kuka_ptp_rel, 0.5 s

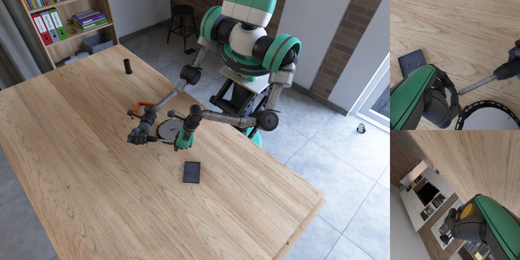R joints 42 -1 -8 51 108 -30 67, 742 -53 906, 58 52 63, 58 28 -76, 0, tips 37 65 101, 20 35 71, 5 34 70, -9 31 65, -22 30 62. L joints 50 21 -43 89 36 -86 93, 577 45 831, -7 -59 -80, -68 -56 47, 0, tips 18 -41 105, 19 -54 107, 7 -45 63, -10 -43 56, -22 -42 51. Torso joints 230. Base. Camera 1036 639 1774, -46 -47 -75, -72 69 1

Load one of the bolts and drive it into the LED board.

R: PTP_REL {A1 0.02, A2 -0.01, A3 0.02, A4 -0.05, A5 0.02, A6 -0.02, A7 -0.03}
R: SET_thumb({thumb_x -0.7, thumb_y -0.6, thumb_z 1.1})
L: PTP_REL {A1 1.89, A2 -0.46, A3 -5.95, A4 2.67, A5 -9.38, A6 -2.92, A7 2.76}
